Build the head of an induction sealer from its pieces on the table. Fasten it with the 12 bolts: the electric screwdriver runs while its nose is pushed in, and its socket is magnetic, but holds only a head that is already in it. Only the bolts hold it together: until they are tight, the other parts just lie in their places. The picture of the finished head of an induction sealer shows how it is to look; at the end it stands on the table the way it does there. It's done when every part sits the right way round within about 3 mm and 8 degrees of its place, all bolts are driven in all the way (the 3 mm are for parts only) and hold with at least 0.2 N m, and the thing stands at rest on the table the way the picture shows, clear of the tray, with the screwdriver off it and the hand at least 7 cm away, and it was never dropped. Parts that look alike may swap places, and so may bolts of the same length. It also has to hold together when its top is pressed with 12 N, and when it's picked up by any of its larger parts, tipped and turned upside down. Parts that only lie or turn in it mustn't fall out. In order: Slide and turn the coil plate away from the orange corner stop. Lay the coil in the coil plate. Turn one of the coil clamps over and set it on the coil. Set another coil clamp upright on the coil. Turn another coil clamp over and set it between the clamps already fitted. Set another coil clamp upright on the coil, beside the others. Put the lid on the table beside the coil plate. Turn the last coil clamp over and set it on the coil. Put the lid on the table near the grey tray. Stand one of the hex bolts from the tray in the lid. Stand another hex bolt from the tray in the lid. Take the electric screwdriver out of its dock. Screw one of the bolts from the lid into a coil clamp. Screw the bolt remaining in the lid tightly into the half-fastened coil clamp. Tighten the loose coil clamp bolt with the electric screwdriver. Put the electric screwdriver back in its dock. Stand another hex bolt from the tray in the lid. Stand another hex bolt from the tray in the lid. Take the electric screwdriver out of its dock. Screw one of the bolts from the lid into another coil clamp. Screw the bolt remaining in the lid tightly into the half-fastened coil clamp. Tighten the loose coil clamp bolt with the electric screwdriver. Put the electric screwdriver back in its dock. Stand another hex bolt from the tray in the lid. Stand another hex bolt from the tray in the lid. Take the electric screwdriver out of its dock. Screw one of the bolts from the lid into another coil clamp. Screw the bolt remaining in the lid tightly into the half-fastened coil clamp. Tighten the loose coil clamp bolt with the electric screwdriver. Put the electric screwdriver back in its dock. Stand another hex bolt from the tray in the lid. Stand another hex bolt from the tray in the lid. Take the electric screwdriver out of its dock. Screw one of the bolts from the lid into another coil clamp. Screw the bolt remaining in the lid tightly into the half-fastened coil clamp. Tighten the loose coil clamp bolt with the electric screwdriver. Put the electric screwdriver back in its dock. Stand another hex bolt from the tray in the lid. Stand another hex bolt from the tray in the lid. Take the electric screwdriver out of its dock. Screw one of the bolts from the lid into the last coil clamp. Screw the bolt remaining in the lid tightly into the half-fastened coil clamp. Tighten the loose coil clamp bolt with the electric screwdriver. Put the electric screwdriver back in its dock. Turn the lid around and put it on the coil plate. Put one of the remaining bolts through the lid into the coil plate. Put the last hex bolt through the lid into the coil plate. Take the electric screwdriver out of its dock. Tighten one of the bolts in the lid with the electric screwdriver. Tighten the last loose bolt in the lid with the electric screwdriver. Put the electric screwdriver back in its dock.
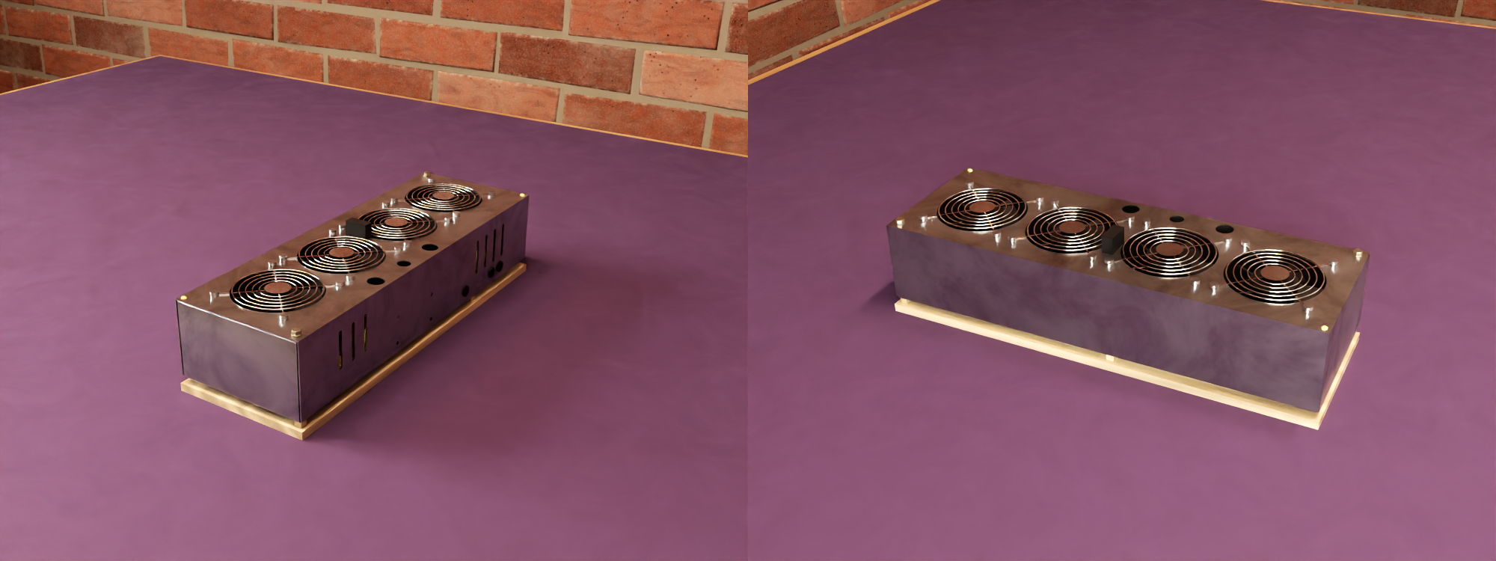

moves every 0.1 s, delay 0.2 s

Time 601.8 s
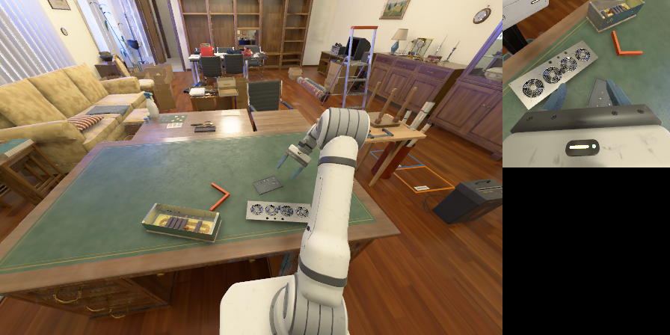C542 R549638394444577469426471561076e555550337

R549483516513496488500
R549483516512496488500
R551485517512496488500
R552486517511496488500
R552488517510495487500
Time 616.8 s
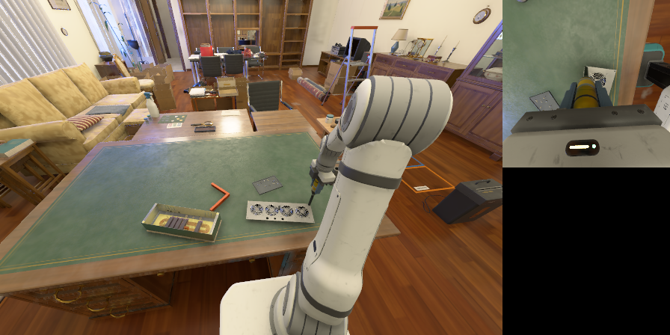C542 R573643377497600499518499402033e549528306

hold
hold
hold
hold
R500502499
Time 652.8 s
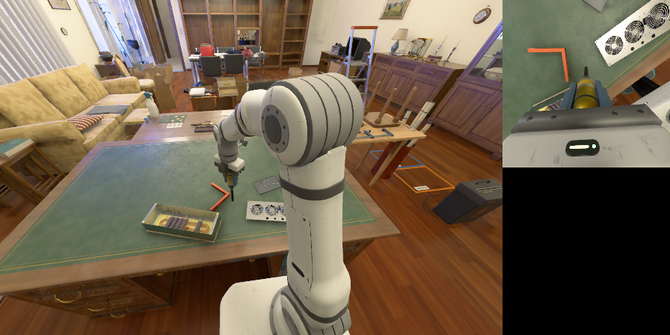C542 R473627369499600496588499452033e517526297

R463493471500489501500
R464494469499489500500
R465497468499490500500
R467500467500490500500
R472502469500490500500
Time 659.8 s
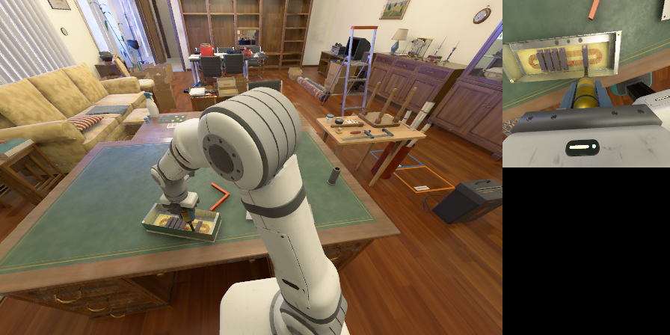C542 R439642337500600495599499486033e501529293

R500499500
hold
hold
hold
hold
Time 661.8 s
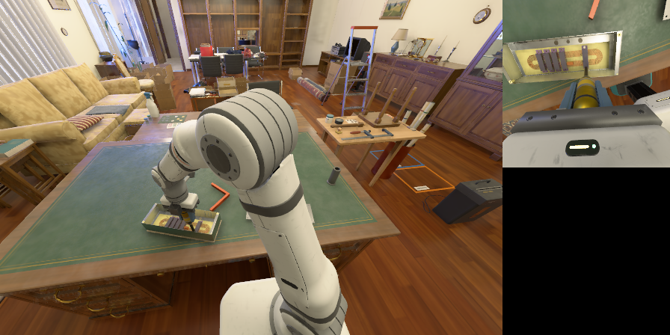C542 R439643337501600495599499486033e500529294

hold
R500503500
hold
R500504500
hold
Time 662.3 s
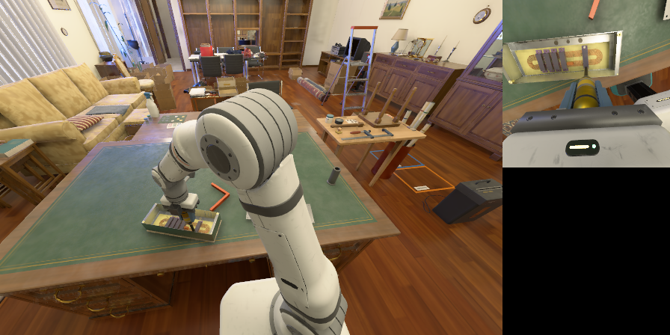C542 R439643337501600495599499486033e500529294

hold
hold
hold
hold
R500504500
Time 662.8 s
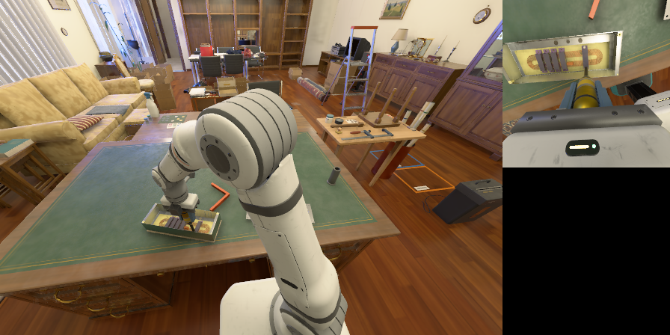C542 R439644337501600495599499486033e500529294

hold
hold
hold
hold
hold
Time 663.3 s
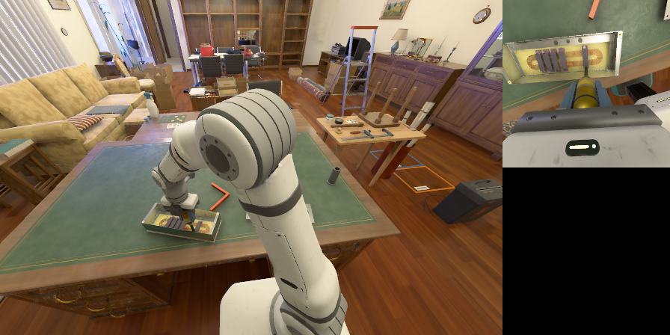C542 R439644337501600495599499486033e500529294

hold
hold
R500504500
hold
R500503500
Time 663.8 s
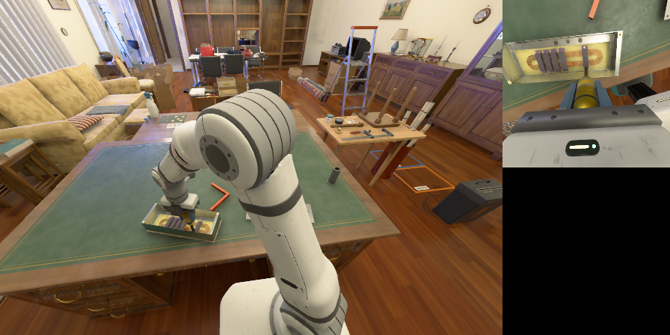C542 R439644337501600495599499486033e500529294

hold
R500503500
hold
hold
hold
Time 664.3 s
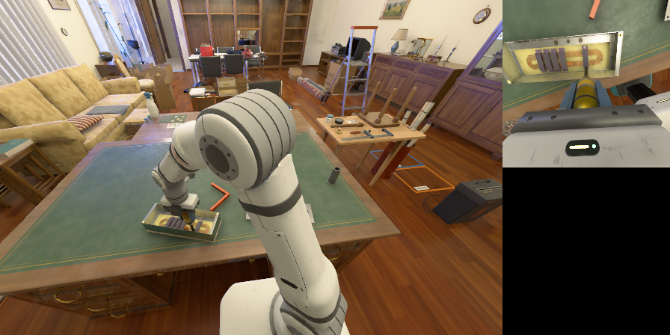C542 R439644337501600495599499487033e500529294

hold
hold
hold
hold
R500500500
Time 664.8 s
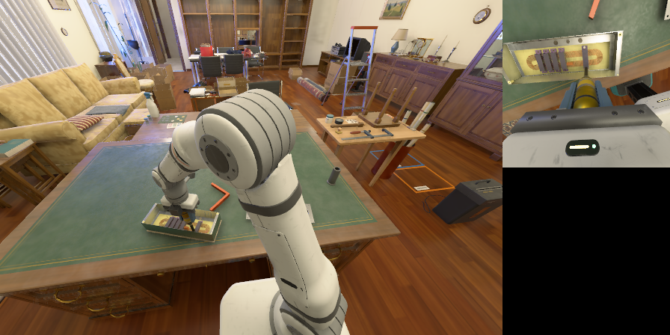C542 R439644337501600495599499487033e500529294

R500498500
R500498500
R500497500
R500496500
R500495500
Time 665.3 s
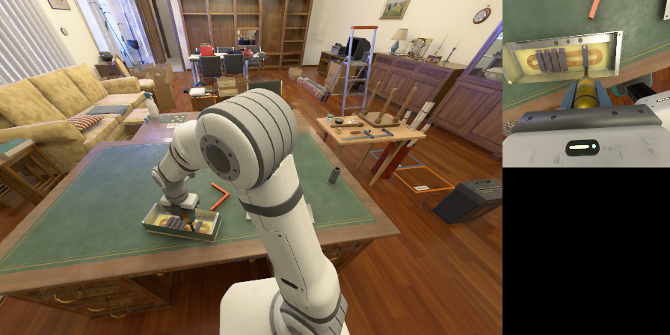C542 R439644337501600495599499487033e500529293

hold
hold
R500499500
hold
hold
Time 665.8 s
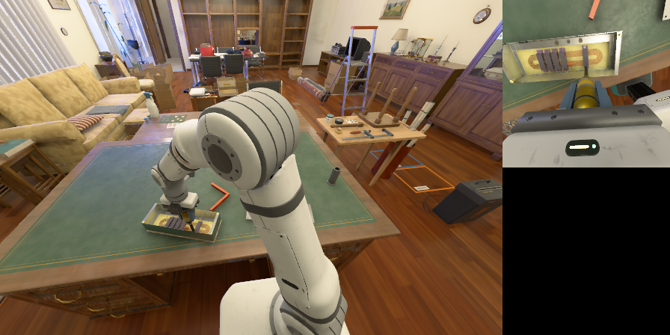C542 R439642337500600495599499486033e501529293

hold
R501497500
R501495500
R501493502
R501491505
R502492512
R503495519
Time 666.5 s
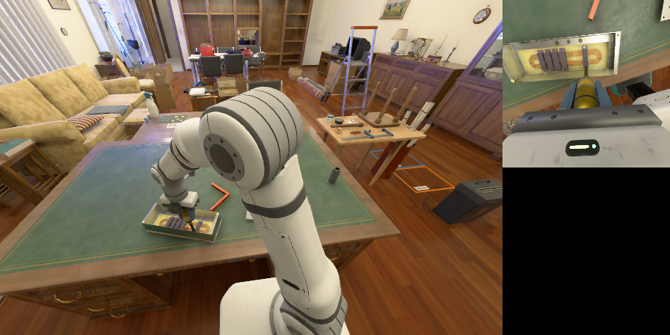C542 R439640338500600495599499486033e502528293

R503498524
R503500526
R504502521
R503503516
R502503509
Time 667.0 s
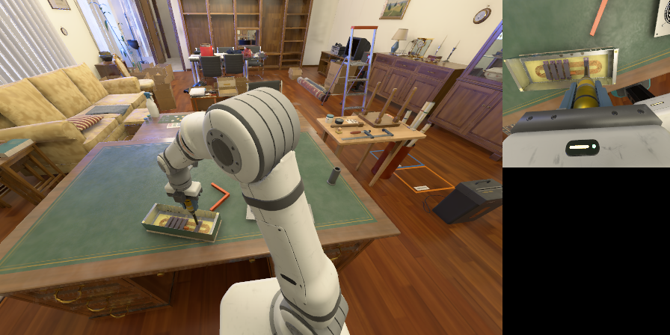C542 R441639349500600495599499486033e501531298

R501502503
R500501500
hold
hold
hold
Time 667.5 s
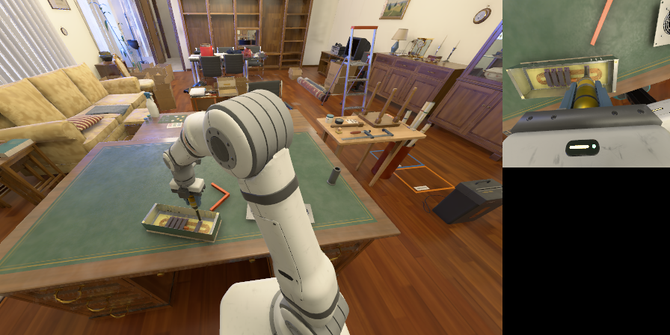C542 R441641352500600495599499486033e500531300

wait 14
R501501499
hold
R500501500
R499501500
R499502500
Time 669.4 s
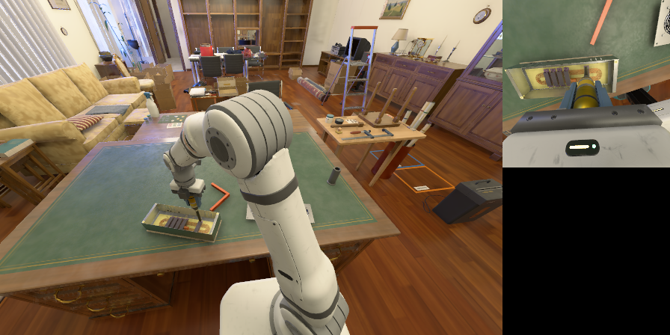C542 R441641352500600495599499486033e500531300

R500502499
hold
R500499500
hold
hold
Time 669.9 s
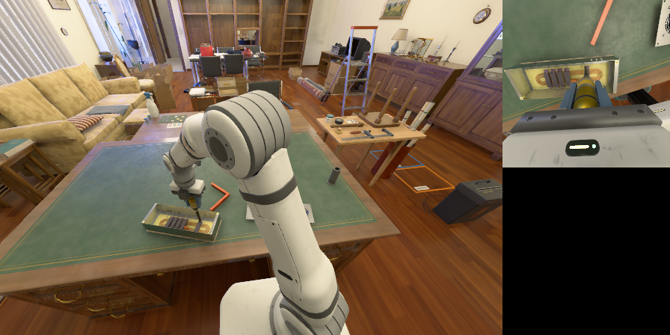C542 R441642352500600496599499486033e500532300

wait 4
R500500499
R500503499
R500506499
R500505499
hold
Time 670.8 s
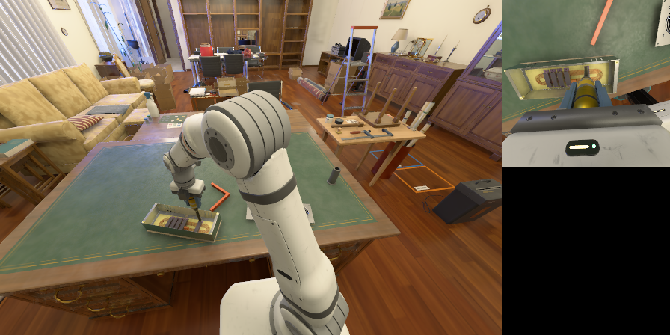C542 R441643352500600496599499486033e500532300

hold
R500502500
R500503500
R500503499
R500503499
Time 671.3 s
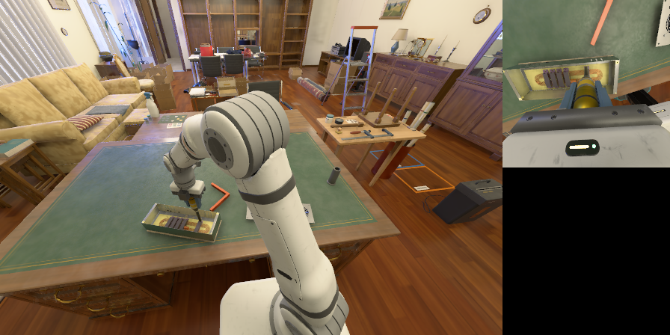C542 R441643352501600496599499486033e499532301

R500503499
R500504499
hold
R500503500
R500503500
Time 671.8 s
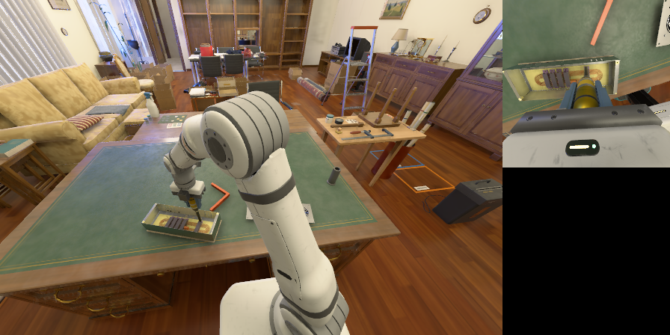C542 R441644352501600496599499486033e499532301

hold
R500503499
hold
R500504500
hold
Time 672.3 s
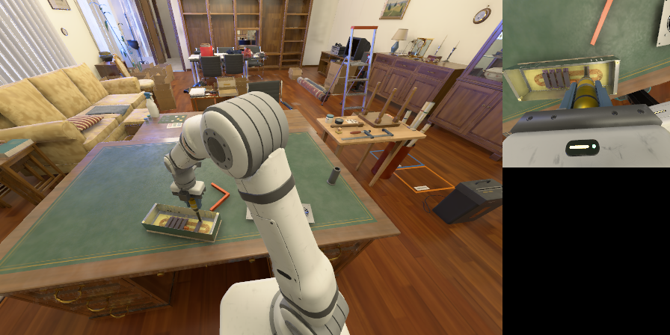C542 R441644352501600496599499486033e499532301

hold
hold
hold
R500504499
hold
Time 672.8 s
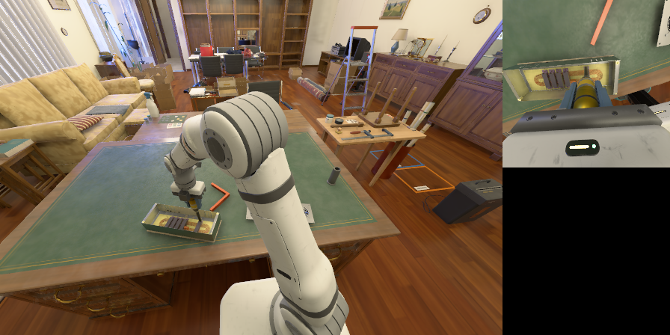C542 R441644352500600496599499487033e499532301

hold
hold
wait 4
R500504500
hold
hold
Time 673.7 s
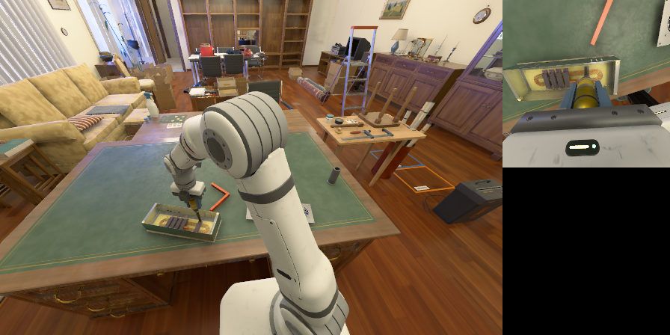C542 R441644352500600496599499487033e499532301

hold
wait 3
R500503500
R500501500
R500499500
R500498500
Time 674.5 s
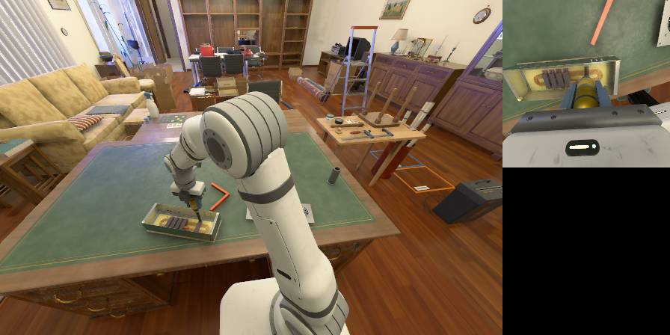C542 R441644352500600496599499487033e499532301

R500498500
R500497500
R500495500
hold
hold
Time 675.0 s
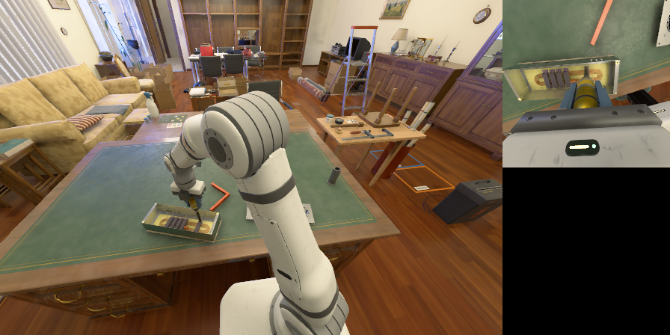C542 R441644352500600495599499487033e500532301

hold
hold
hold
hold
R500498504496500501500
R501498508491500502500
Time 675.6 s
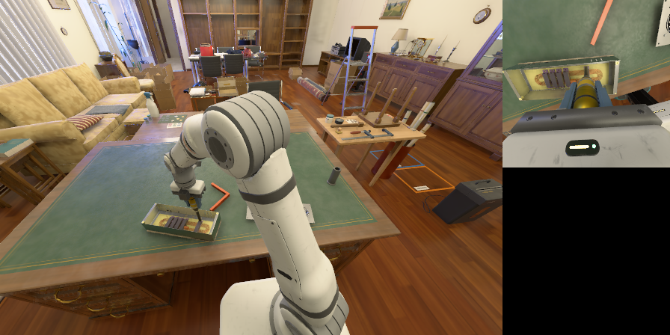C542 R441643352500600495599499487033e500532300

R501498508493500502500
R500498503499500501500
R499497493506500500500
R499497488510500499500
R499498487511500498500
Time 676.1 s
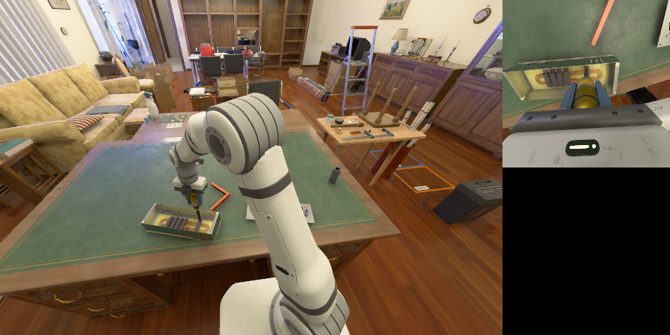C542 R441643354499599488599499487033e499534305

R498499489509500498500
R499499493505500499500
hold
R501499503495500501500
R501499507490500502500
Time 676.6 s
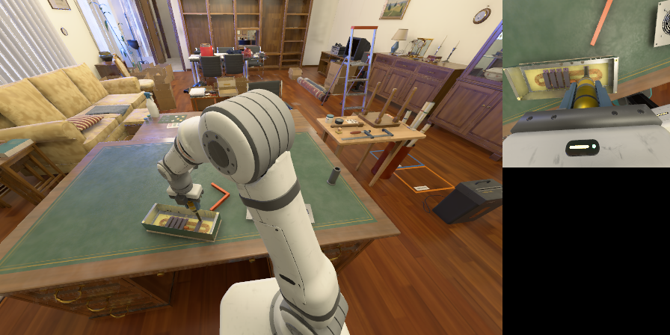C542 R441643349502600505599499486033e500530296

R501500506492500502500
R500499501497500501500
hold
hold
hold
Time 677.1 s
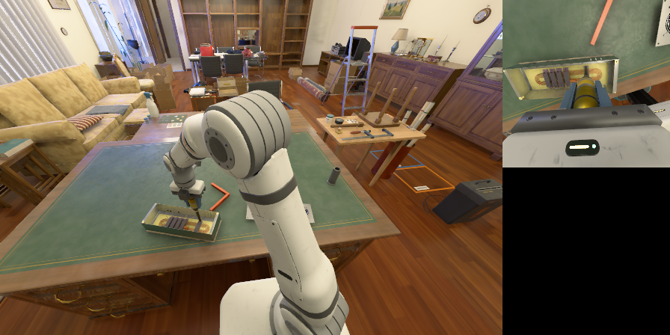C542 R441642352500600496599499487033e500532300

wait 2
R500497499
R500494499
R499488499
R499482500
R500478502500501500500
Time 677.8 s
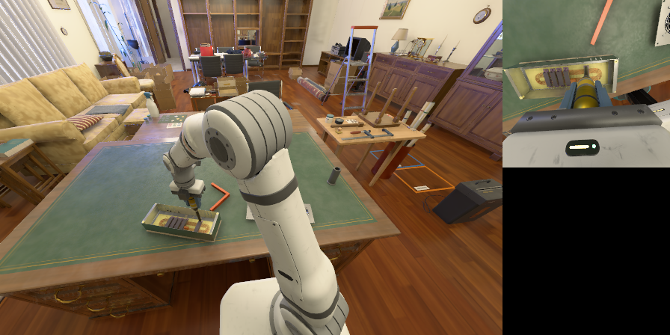C542 R441641351500600496599499487033e501531299

R501476503500502500500
R505477509500505500500
R510480517500510499500
R516486527500517499500
R522490535500523500500
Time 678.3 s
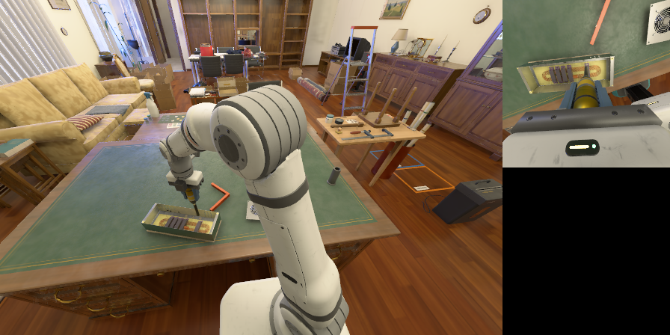C542 R442631354499600495599500483033e504529297

R528493539500526500500
R532494540501528499500
R533495540501528499500
R534495539501528500500
R536496537500528500500
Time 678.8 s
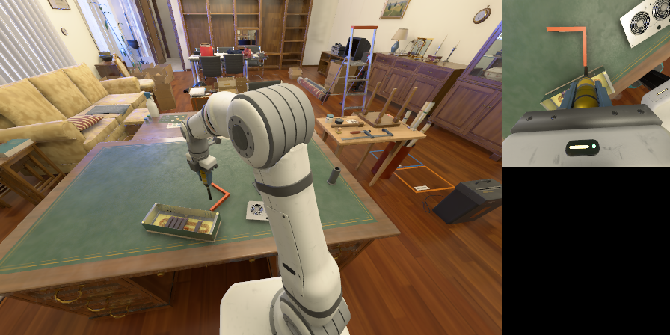C542 R457625375498600496579499439033e509531306

R538495536500527499500
R539495536501527499500
R541495535501527499500
R543495532501527500500
R544495529500526500500
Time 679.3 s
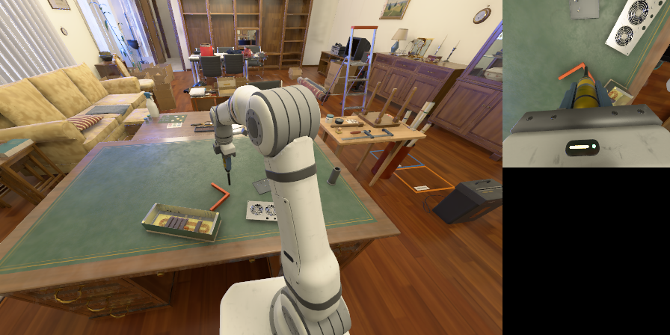C542 R476623395497600497543498410033e514533314

R546494527500526500500
R547494526501526499500
R549495524501525499500
R549495522500525500500
R549495519500525500500
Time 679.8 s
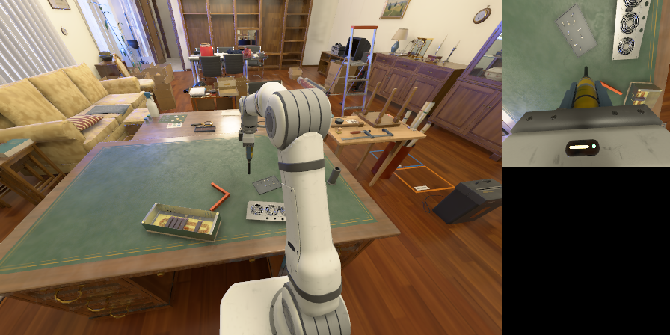C542 R502621411496600499495499400033e522536322

R549495517500525499500
R550495515501525499500
R551496514501525500500
R552496511500524500500
R552496509500524500500
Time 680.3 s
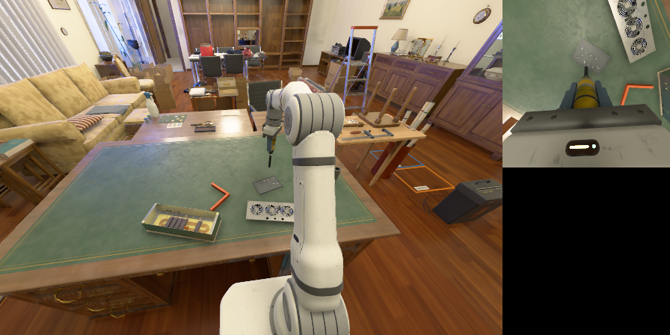C542 R533619422496600501445499416033e535541329

R552497507500524500500
R553496507501524500500
R553496505500523499500
R553495502500523499500
R553495499501523500500
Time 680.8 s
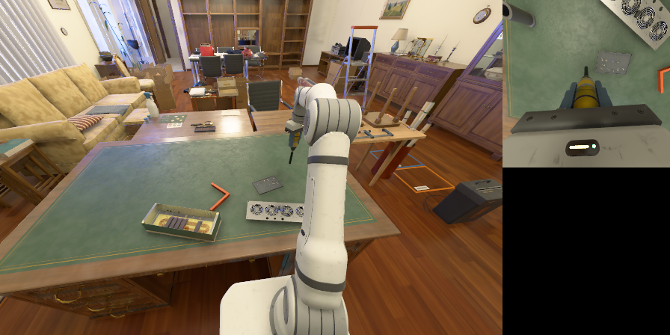C542 R560617426496600503416498445033e545544333

R553495496501523500500
R553496495500523500500
R553497494500523500500
R553496492500522500500
R552495489500522500500
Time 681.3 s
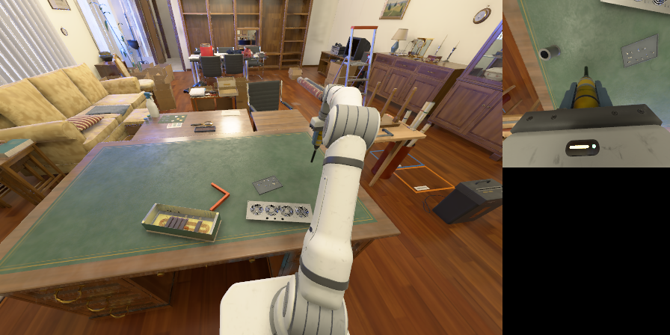C542 R589615424497600505401498486033e557549335

R547495489500521500500
R541495489500518500500
R530496492500513499500
R520498494500509499500
R510499497
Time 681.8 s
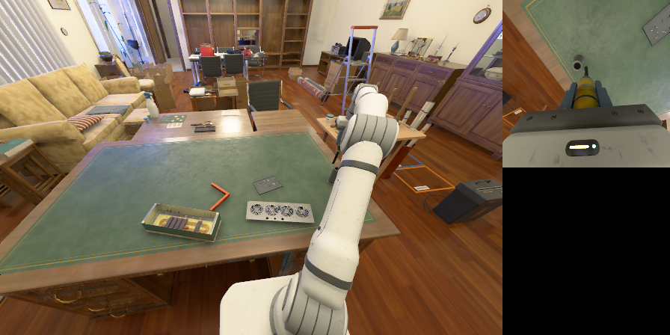C542 R615614418498600505403497525033e570554335

R504498499500501500500
hold
hold
hold
hold
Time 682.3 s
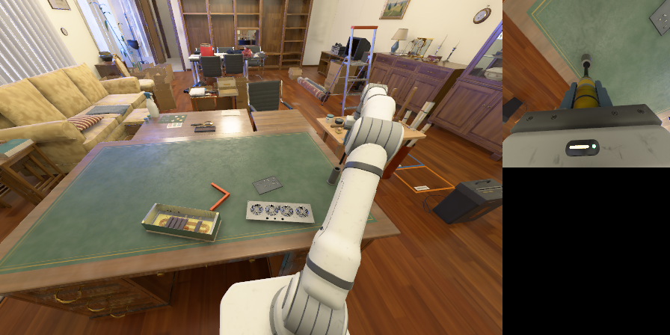C542 R621613416499600505406498533033e573556335

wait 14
R500501500
R500504500501500500500
R499509500
R499514499
R499519499
R499522499
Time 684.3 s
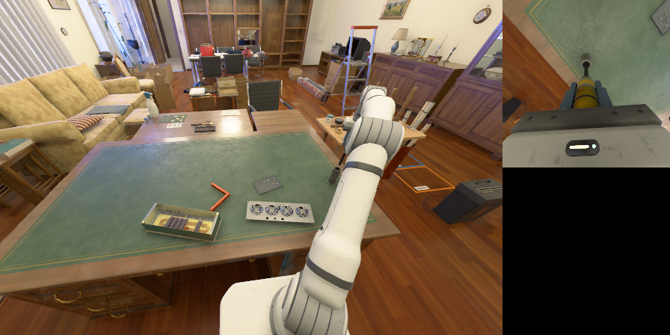C542 R621616416499600506406497533033e573556335

R499525499
R500529500
R501532500
R501533500
R500529500
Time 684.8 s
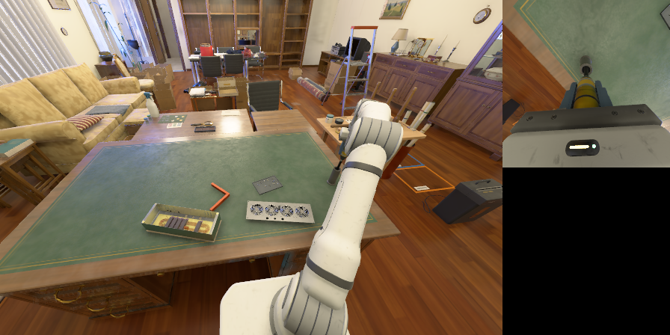C542 R620629416499600506406497533033e573557336

R499524499
R499518500
R500513500
R500507500
R500504499500500500521
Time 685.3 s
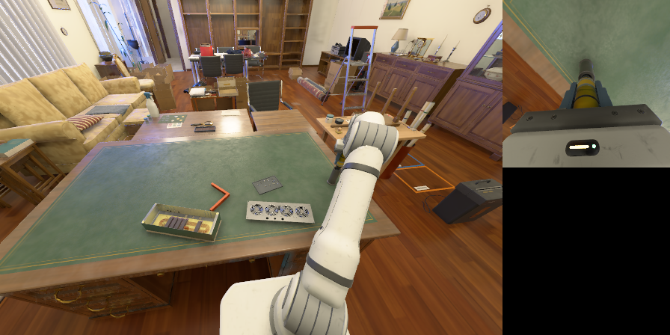C542 R621645417499600506406497533033e575561339

hold
hold
R500500500
hold
hold
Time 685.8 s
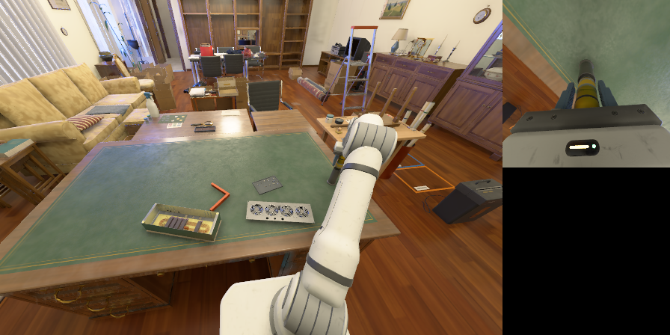C542 R621647416499600506406497533049e575561339

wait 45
R500498500
R500495500
R500490499
R500485500
R500480500
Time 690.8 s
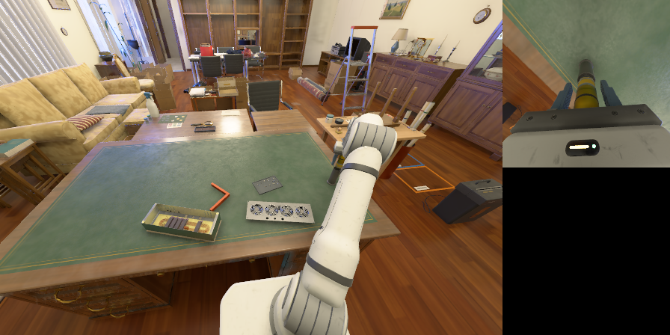C542 R621645417499600506406498533054e575561338

R500477500
R500474500
R500473501
R496474500500501500500
R490476499500503500500
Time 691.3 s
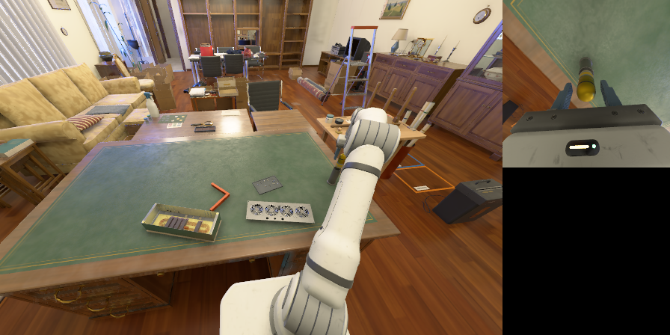C542 R621635417499600506406497533054e574558337

R481481498500504499500
R470486497500506499500
R460492496501508500469
R453498495501510500500
R450505495500511500500
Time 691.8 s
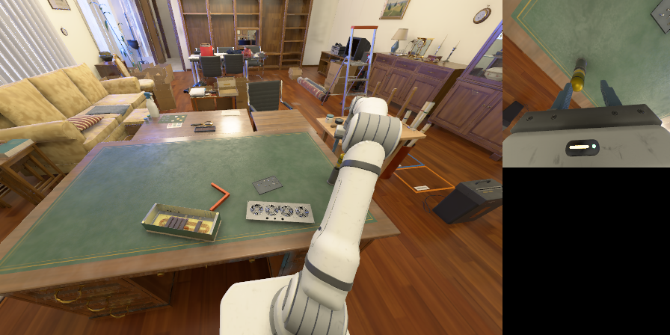C542 R612624416501600506408498539054e568552333

R450511495500510499500
R452515495500510499500
R453517495500510500500
R453520495501510500500
R452522495501509500500
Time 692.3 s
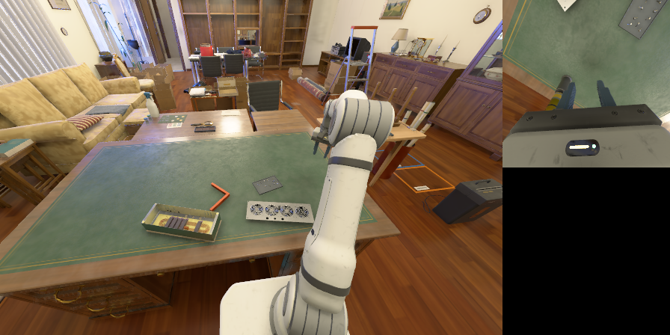C542 R586627412503600506417499556037e555542328

R452522495500509500500
R454524495500510500500
R455526494501509500500
R456526494501509500500
R457527495501509500500
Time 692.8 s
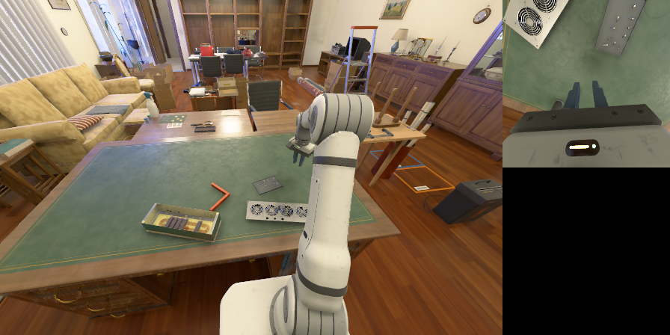C542 R560639409505600506429499570023e544540328

R459529496501509500500
R461532496500508500500
R463534497500508500500
R466533497501507500500
R471530497501506500500
